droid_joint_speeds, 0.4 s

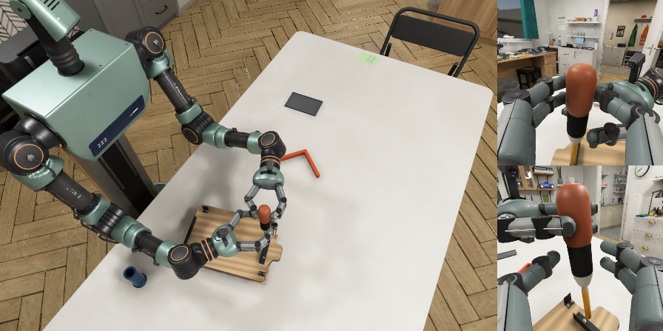R joints 18 -3 91 75 -59 22, 638 -25 238, 54 84 0, 84 -54 0, 49, tips 0 -34 146, 12 33 146, -12 33 146. L joints 27 -6 85 75 -68 24, 640 -17 280, 39 -92 1, -92 -39 0, 26, tips 0 22 144, 12 -21 146, -12 -22 146. Torso joints 671. Base. Camera 832 -345 1088, -32 46 -83, 86 51 -5

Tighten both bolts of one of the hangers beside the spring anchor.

[0.02, 0.06, 0.00, 0.05, 0.02, 0.00, 0.56, 0.000, -0.006, 0.002, 0.000, 0.008, 0.000, 0.000, 0.009, 0.000, 0.06, -0.05, -0.07, -0.04, -0.01, -0.01, 0.91, 0.000, 0.000, 0.000, 0.000, 0.000, 0.000, 0.000, 0.000, 0.000, 0.000, 0.000, 0.000, 0.000]
